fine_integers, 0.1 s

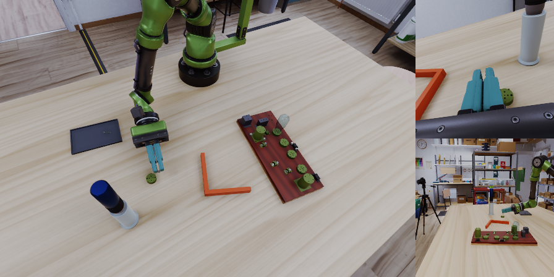R 347 -330 58, 94 -21 -27, -22 -98 -1, 6. Camera 622 -380 588, -45 34 -83, 52 85 7
34708,-33018,5805,23889,-2722,18139,604

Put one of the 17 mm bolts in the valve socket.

35087,-32696,5177,23692,-2581,18450,0
